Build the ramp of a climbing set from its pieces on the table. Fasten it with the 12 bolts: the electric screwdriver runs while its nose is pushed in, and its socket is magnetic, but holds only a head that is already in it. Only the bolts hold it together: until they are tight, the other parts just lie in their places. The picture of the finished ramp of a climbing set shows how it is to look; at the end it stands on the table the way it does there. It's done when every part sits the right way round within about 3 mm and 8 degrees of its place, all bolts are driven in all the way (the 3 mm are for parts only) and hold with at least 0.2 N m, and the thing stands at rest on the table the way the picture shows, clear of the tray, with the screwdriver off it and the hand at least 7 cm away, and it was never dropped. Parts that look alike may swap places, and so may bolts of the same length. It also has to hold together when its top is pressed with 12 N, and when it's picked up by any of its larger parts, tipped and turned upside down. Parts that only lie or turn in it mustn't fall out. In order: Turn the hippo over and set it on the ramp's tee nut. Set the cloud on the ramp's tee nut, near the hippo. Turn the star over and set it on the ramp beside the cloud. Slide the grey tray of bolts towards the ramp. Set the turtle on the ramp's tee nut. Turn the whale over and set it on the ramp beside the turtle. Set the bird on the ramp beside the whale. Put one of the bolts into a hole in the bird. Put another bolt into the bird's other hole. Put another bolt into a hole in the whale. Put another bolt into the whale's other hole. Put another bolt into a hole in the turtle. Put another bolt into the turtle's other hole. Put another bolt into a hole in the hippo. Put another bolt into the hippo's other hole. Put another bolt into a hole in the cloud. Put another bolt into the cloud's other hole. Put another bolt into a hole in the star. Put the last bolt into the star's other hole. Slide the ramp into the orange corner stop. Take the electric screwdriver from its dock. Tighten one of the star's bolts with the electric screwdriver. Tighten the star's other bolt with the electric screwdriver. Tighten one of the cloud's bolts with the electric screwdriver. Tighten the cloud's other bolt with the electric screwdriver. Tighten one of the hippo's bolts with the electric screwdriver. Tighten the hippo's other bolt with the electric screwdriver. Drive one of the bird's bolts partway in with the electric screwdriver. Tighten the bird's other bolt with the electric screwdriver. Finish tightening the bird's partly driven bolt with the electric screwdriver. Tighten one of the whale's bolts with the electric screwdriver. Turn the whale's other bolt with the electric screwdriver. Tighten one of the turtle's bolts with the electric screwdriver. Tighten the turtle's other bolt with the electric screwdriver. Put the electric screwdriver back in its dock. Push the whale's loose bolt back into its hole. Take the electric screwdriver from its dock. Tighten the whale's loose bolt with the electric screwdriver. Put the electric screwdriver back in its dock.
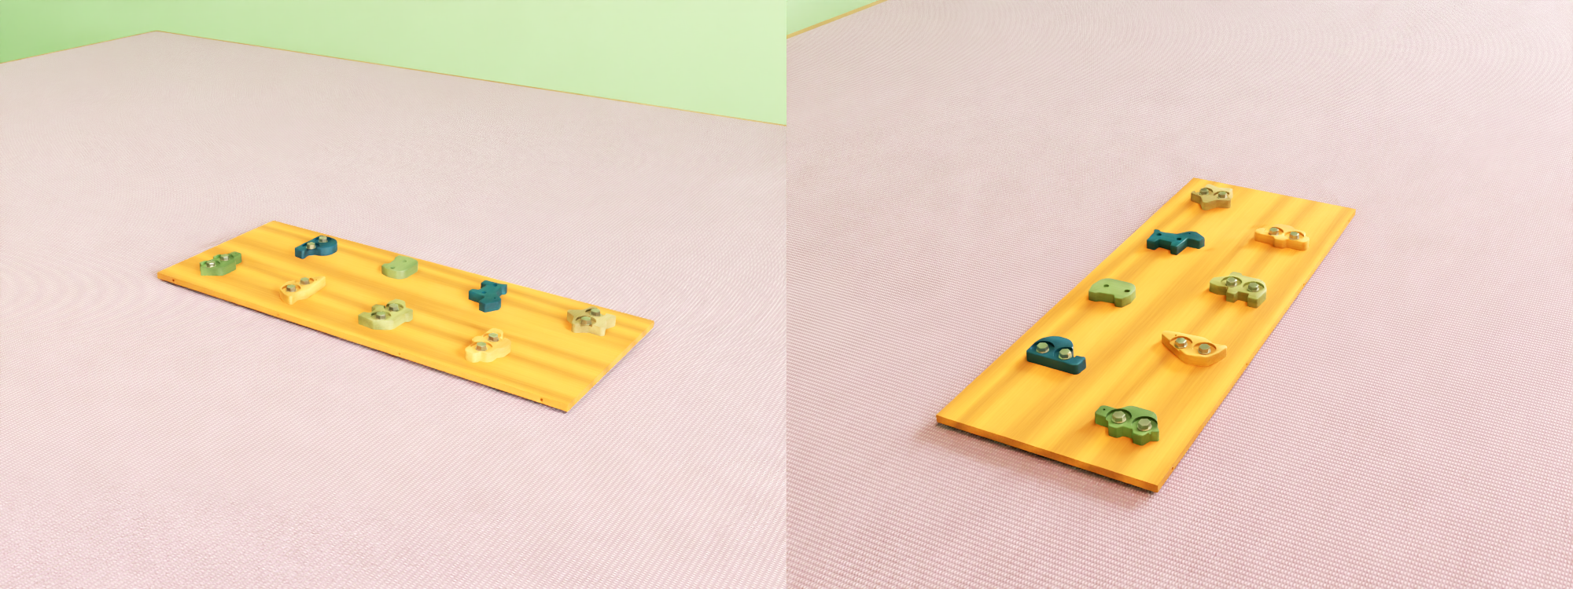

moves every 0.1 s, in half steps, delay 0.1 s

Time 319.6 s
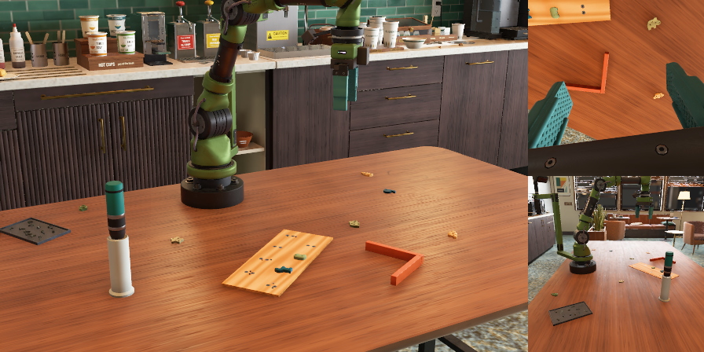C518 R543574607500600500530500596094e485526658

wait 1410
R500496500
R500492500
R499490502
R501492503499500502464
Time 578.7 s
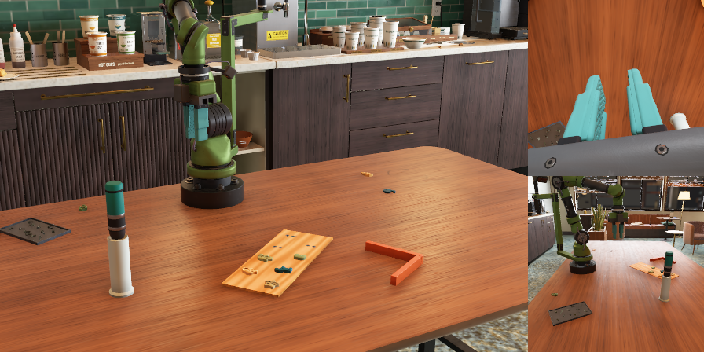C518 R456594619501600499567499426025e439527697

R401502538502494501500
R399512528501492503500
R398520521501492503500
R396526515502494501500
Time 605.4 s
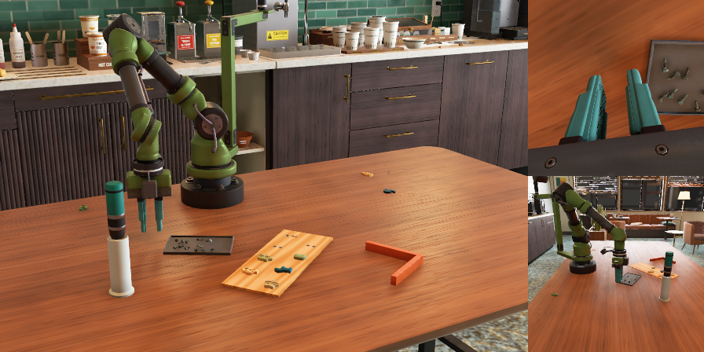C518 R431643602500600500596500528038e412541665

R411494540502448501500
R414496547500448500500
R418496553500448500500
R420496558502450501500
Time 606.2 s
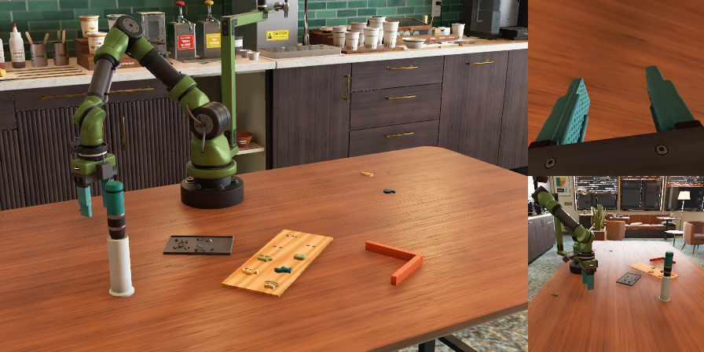C518 R396642627500600500549500587057e410545695

R446502581499444502500
R453504586502442501500
R461508583502446501500
R469514572502454501500
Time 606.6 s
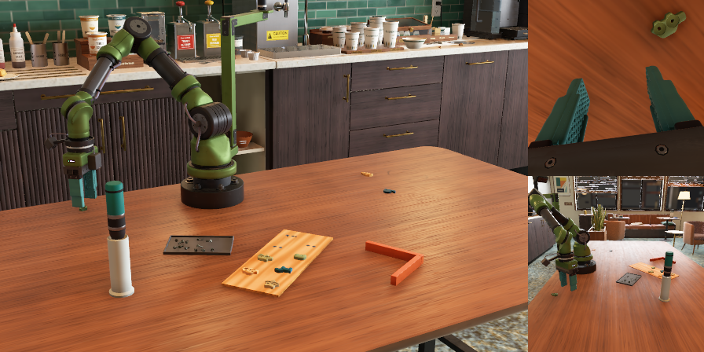C518 R385642646500600500509500600057e414547709

R477518555500462500500
R484518537500474500500
R489514521502486501500
R496510509502494501500
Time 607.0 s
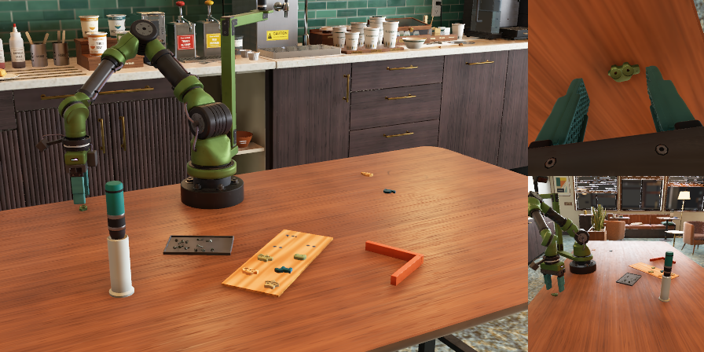C518 R381646656500600500486500599057e415549714

R499508502
hold
hold
hold
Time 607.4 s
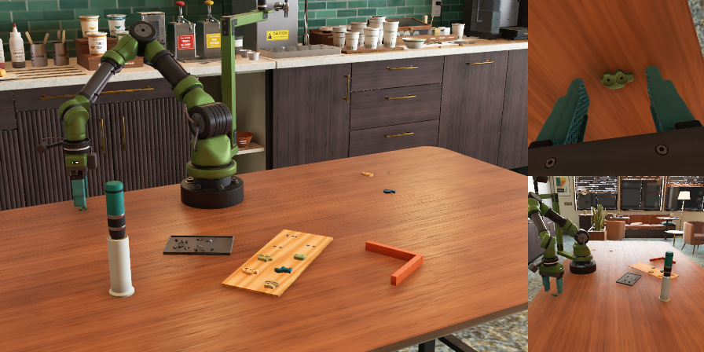C518 R381647657499600500483500599057e415550714

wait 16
R500502500500500500496
R500508500
R502514501
R502516501498498499496
R502514501
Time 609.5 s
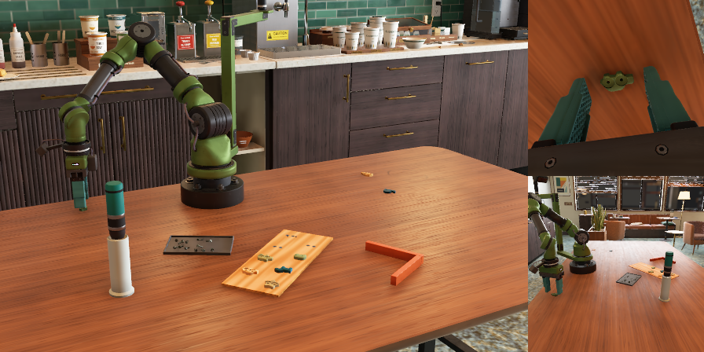C518 R381649657500600500483500599049e414551715

R502512501500500500496
R500510500
R500510500
R500506500
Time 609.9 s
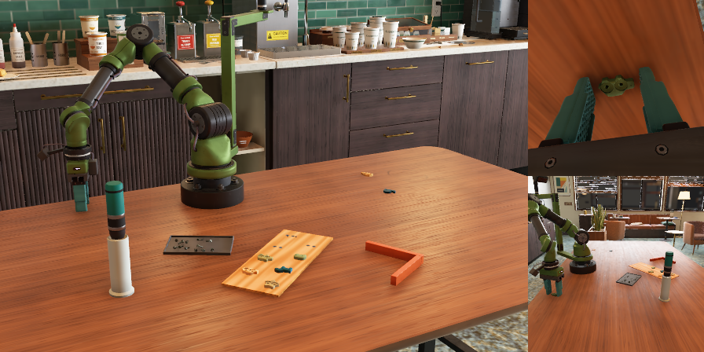C518 R381652657500600500483500598045e412552714

hold
R500500500500500500496
hold
R500500500500500500496
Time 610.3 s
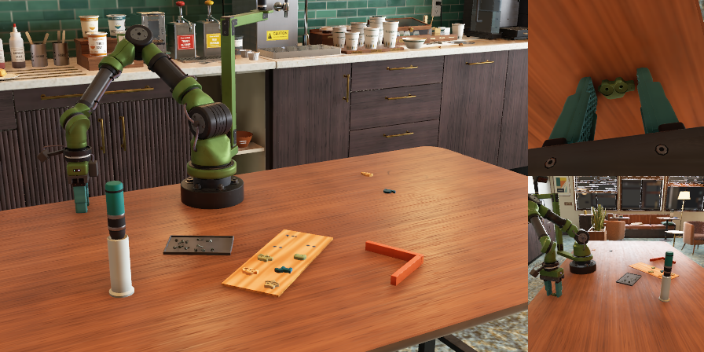C518 R381653657500600500483500598041e412552714

hold
R500500500500500500496
hold
R500500500500500500496
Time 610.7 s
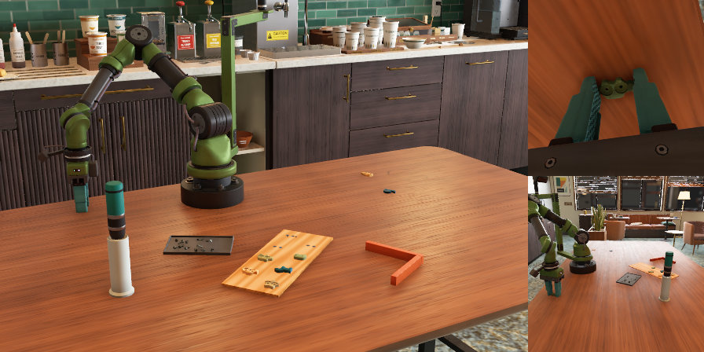C518 R381653657500600500483500598034e412552714

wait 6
Re508474475
hold
hold
hold
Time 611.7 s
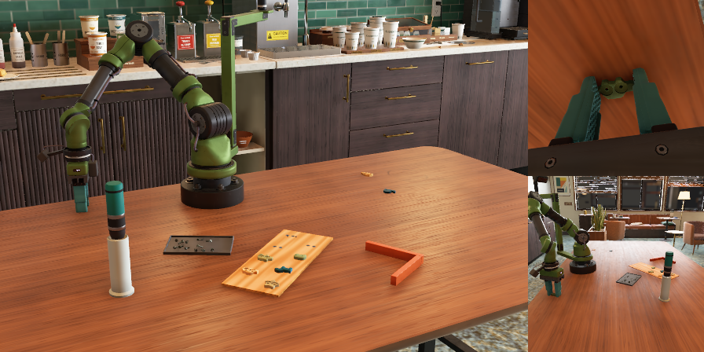C518 R381653657500600500483500598034e413549711

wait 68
R500496500
R500492500
R504482497500502500500
R507470495500506500500
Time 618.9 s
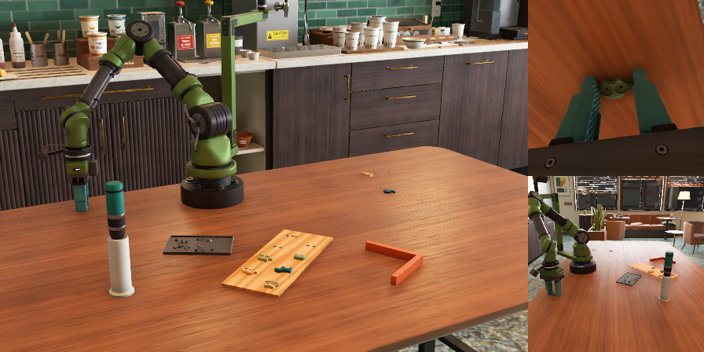C518 R381651657500600500483500598034e415548711

R514454489500510500500
R522442482500516500500
R533432474500522500500
R542426465501528498500
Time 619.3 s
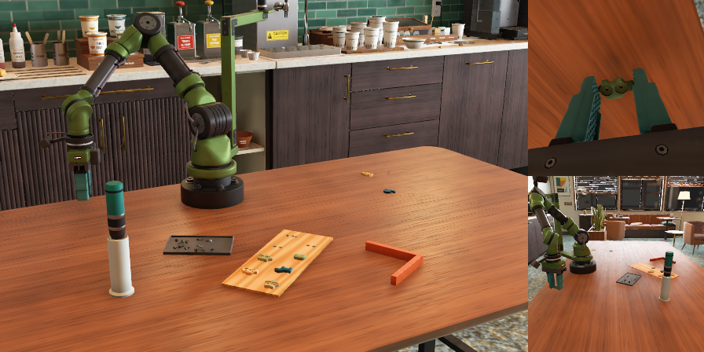C518 R385640654499600500493500600034e422540709

R547424459501532498500
R549424455498532499500
R551426456498534499500
R555428456501534498500
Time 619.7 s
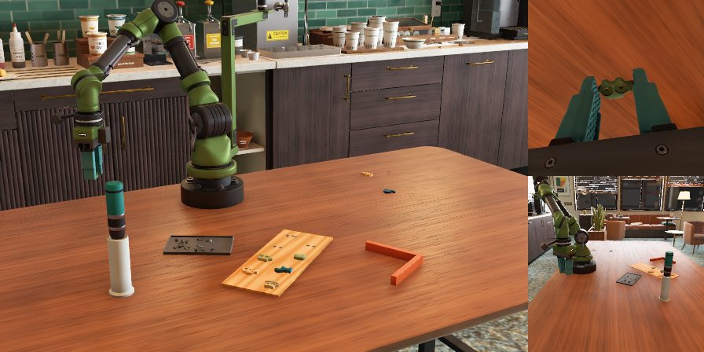C518 R395623645499600500516501599034e434531704

R560432456501532498500
R563436458498532499500
R566440457498536499500e529490496
R568444453501536498500
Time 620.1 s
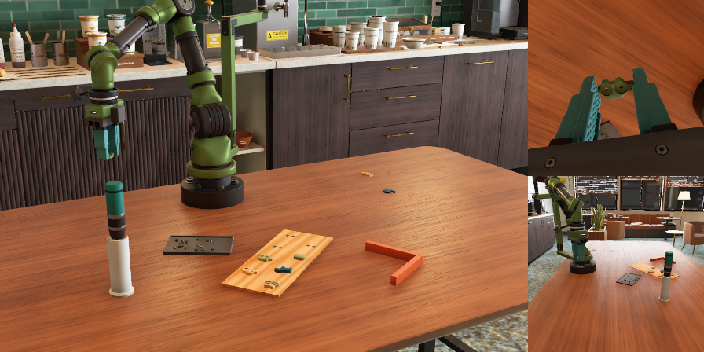C518 R409609635499600500541501591034e444527701

R572448453501536498500
R578452456498538499500
R581462458498538499500
R586472462500538500500
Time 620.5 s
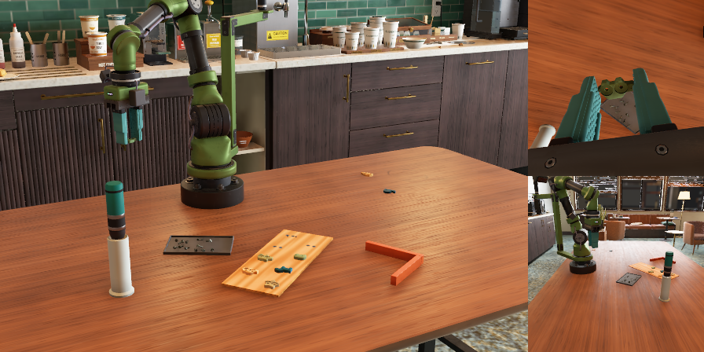C518 R425597625499600500565501576034e448525698

R589482464501538498500
R589492469499538497500
R592508472498538499500
R595522476500538500500
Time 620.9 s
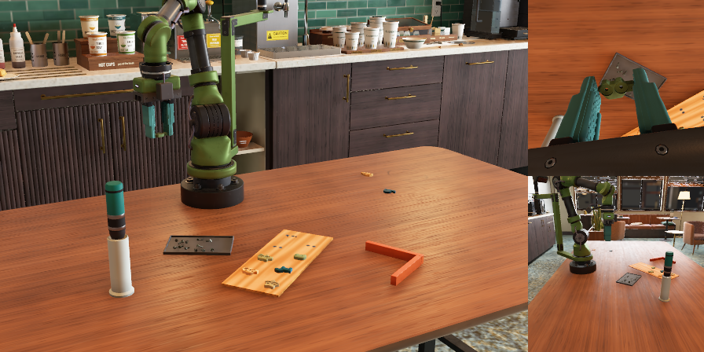C518 R444594617499600500584500554034e451523694

R593532479500538500500
R591540483498536499500
R590546485498536499500
R589550486499536497500
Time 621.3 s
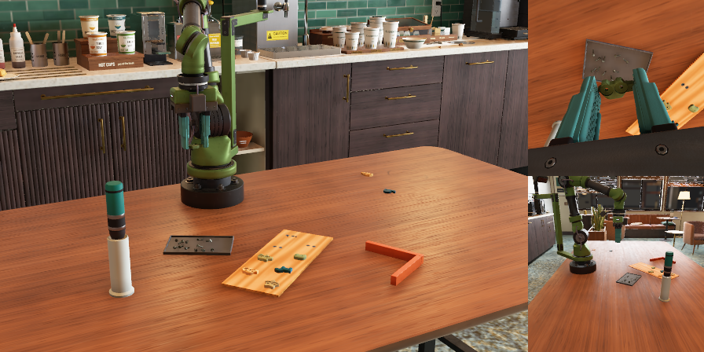C518 R465602613499600501596501529034e456521686

R586556489499534497500
R581560489498532499500
R580564491498532499500
R578568492498534499500
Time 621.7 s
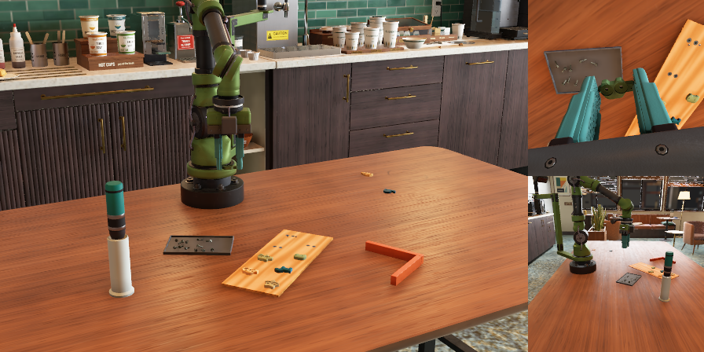C518 R484615611499600501600501504034e464521674

R577570494498534499500
R576570495499532497500
R572568494499532497500
R566568493498532499500
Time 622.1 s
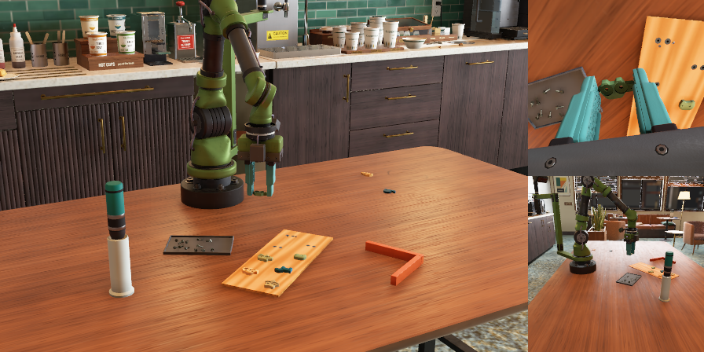C518 R499628610500600501598501482034e472522665

R557564493498526499500
R544558493498522499500
R530546495498516499500
R518532495500510500500
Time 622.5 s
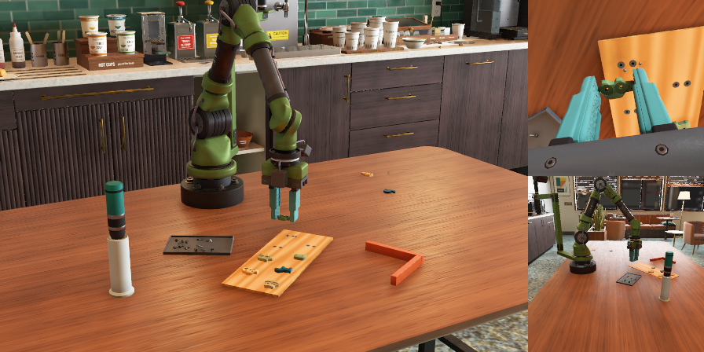C518 R512644609500600501592501460034e486528653

R508520497
R503512499
hold
hold
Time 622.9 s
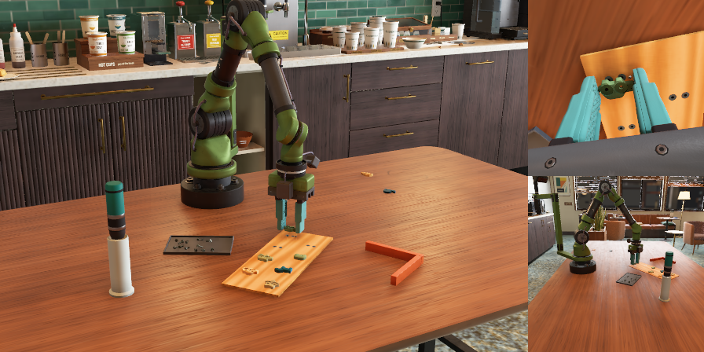C518 R514648608500600501590501457034e488530651

hold
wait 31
R500504500
R500506500
R500508500
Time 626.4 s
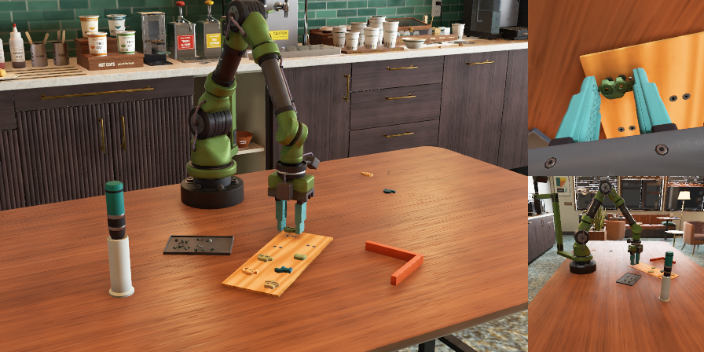C518 R514648608500600501591501458034e489530650

R503508499
R503508499
R500506500
R500506500
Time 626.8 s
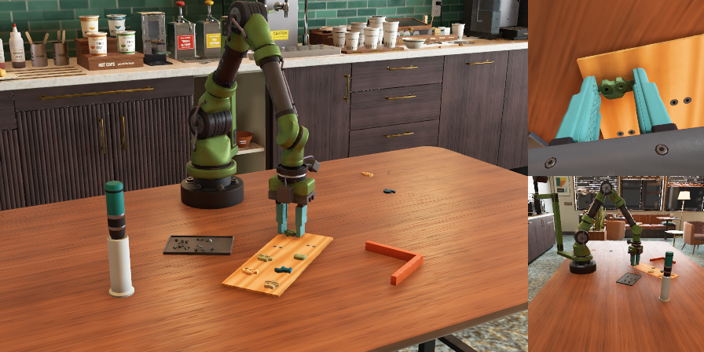C518 R514650608500600501591501458034e490531649

R500506500
R500506500
R500504500
hold
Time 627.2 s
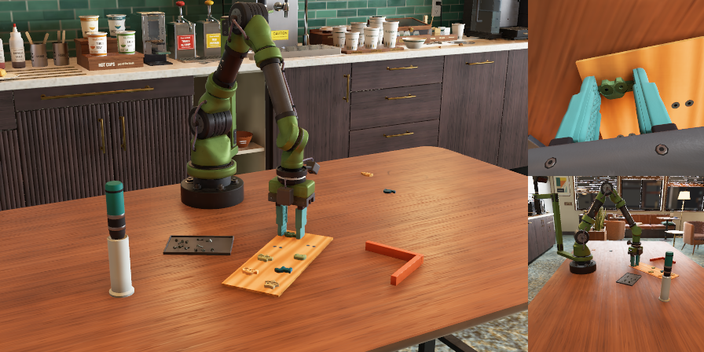C518 R514651608500600501591500457034e490531649

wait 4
Re511502505
hold
hold
R500500500
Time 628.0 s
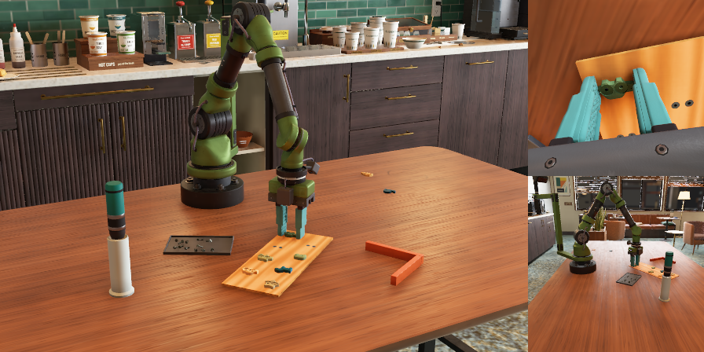C518 R514651608500600501591501458034e491532650

hold
R500500500500500500515
R500500500500500500512
hold
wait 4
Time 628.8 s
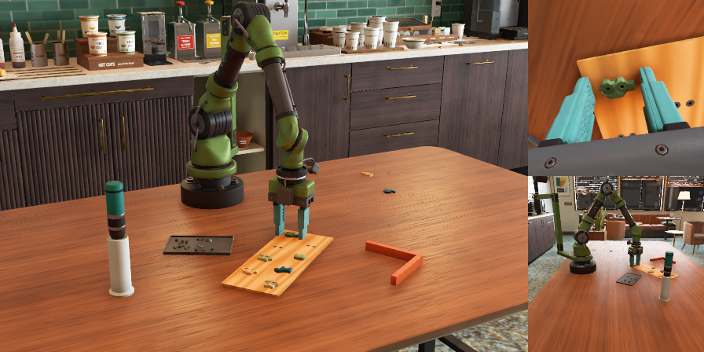C518 R514651608500600501591501457046e491532650

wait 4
Re507500508
hold
hold
hold
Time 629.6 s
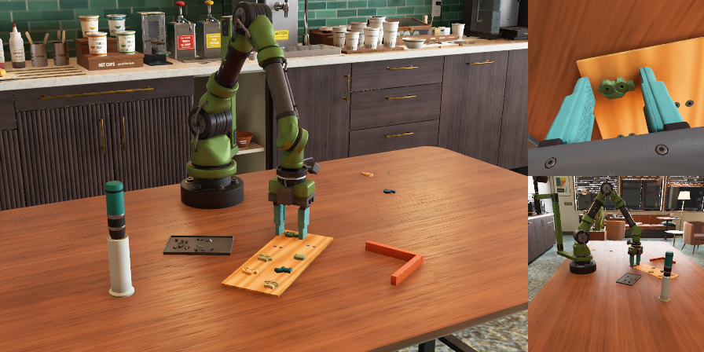C518 R514651608500600501591501458046e492532650

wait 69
R500496500
R499490502
R506484505
R516478508500500500509
R530474515
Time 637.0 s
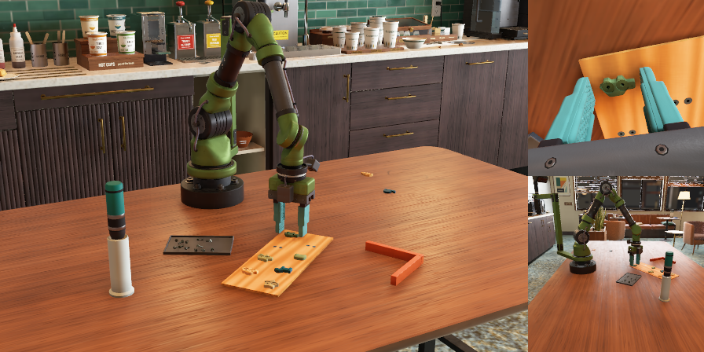C518 R515648609500600501591501458046e491530653

R545474527
R561478544500502500500
R572486558
R573490570500502500500
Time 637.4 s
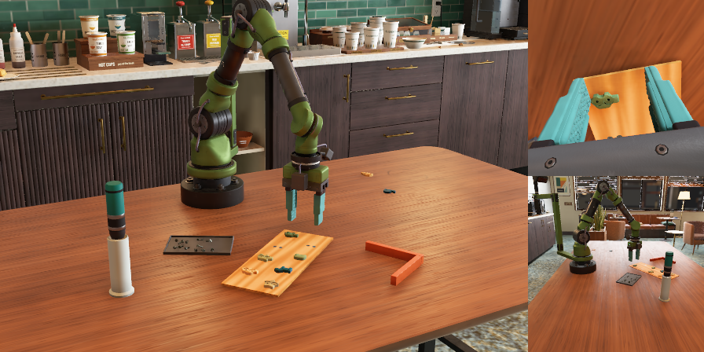C518 R524643615500600501590500457055e492529657

R569492577
R563492585500504500500
R557494588
R555496592500502500500
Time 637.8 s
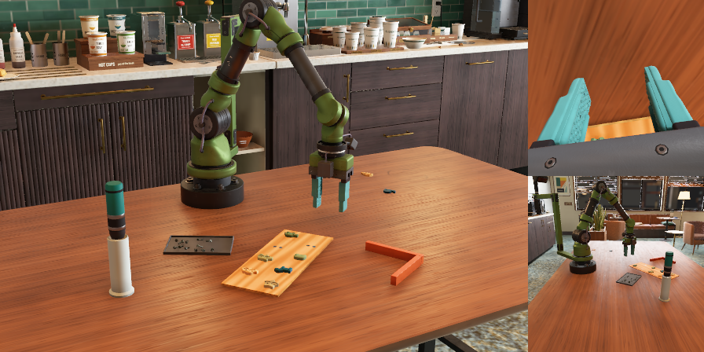C518 R539641631499600501589501455055e496529665

R555496592501502498500
R556498590501502498500
R557502587500502500500
R561504584500502500500
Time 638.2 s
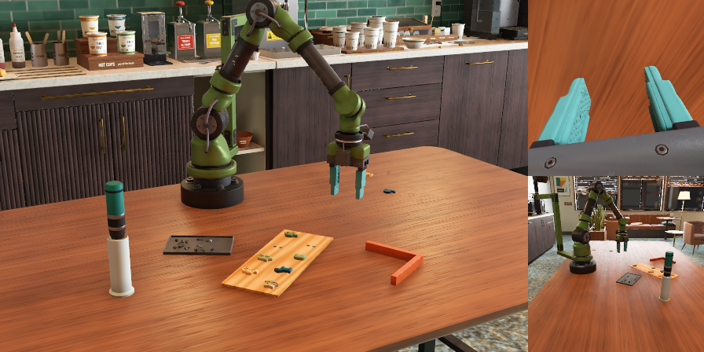C518 R553641654500600500588501453055e501531675

R563504580
R565504581501502498500
R565504581
R564504579
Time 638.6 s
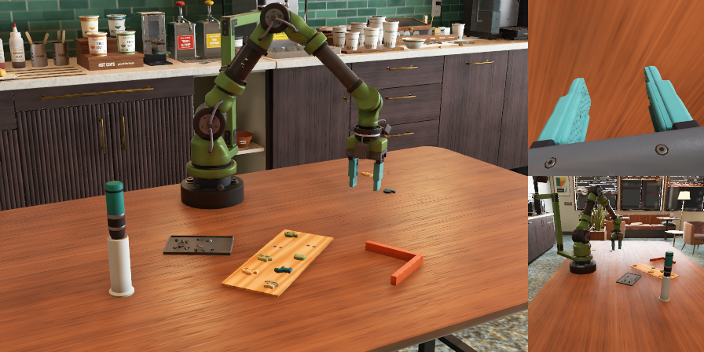C518 R567642672500600500588500452055e509536682

R564504574
R558510567501502498500
R548516557
R533520541
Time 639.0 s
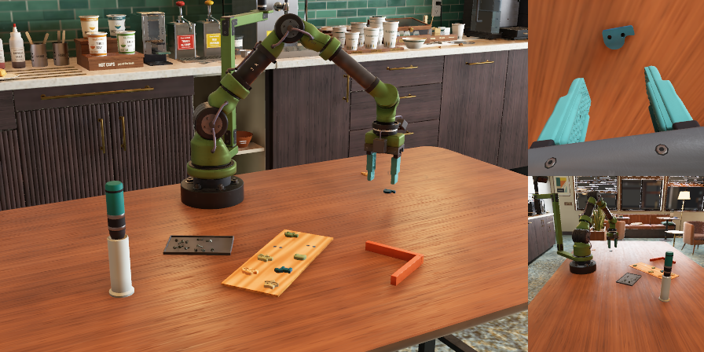C518 R580643687500600500587500451055e517543689

R522520527
R513514515
R504510506
hold
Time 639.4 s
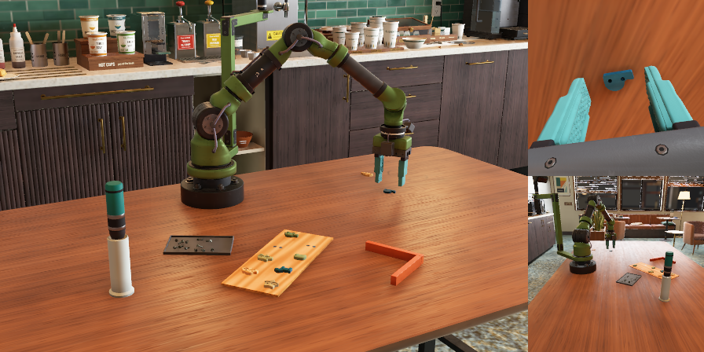C518 R585647693500600500587500451055e520547690

R500502500
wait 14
R500500500500500500496
R502504501
R502512501
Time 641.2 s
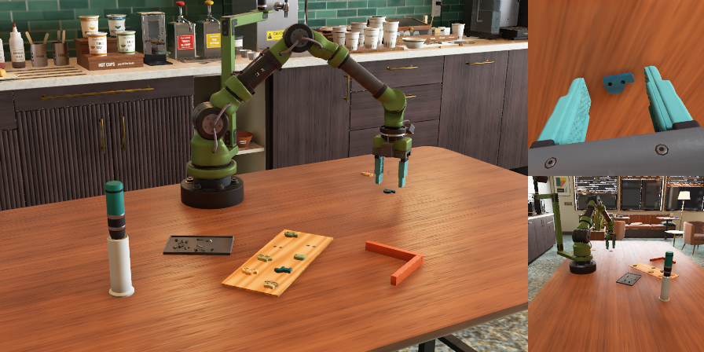C518 R585647693500600501587500451055e520547691

R504516502499502502500
R504516502499502502496
R502512501
R500512500500500500496
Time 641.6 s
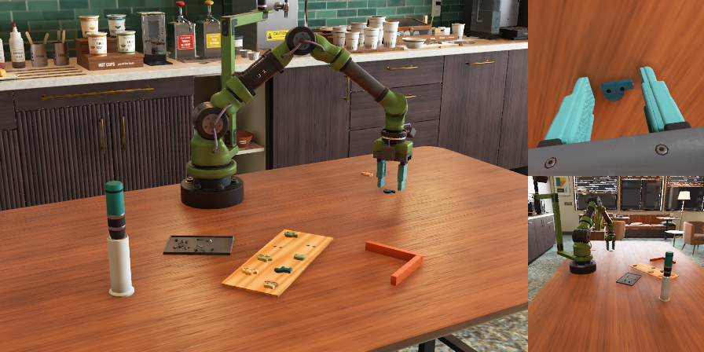C518 R585650693499600500587501450047e522549691

R500512500
R500510500
hold
R500502500501500498496
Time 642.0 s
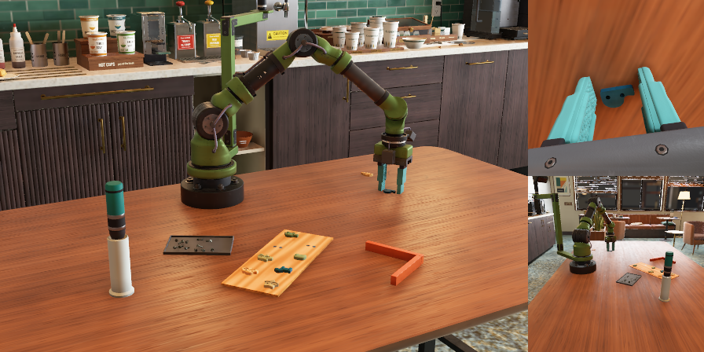C518 R586653693499600500587501450043e523550691

hold
R500502500500500500496
hold
R500502500500500500496
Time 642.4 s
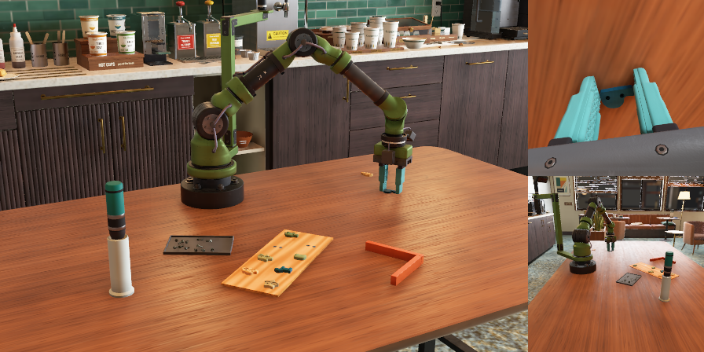C518 R586653693500600500587500450034e523550691

hold
R500502500500500500496
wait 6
Re497504519
hold
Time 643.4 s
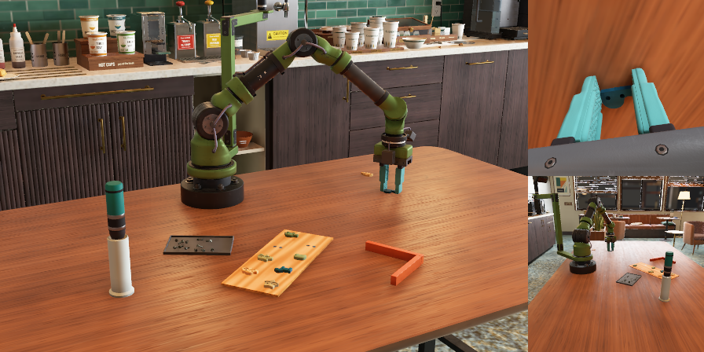C518 R586653693500600500587500450032e522550693

hold
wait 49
R498500499
R498496499
R499490497499498502500
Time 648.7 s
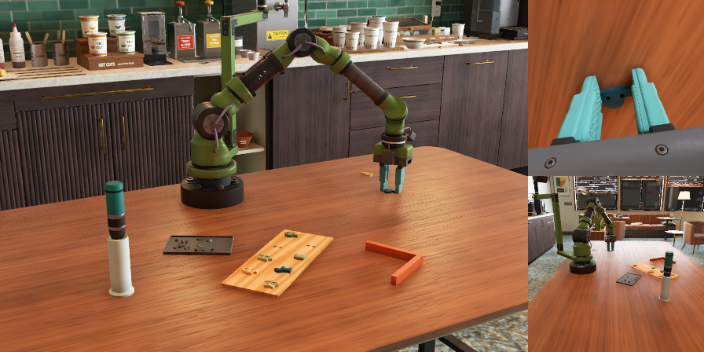C518 R586653693500600500587500450032e522550694

R498480495496494503500
R495476488494486504500
R491474478490474506500
R487474467487460509500
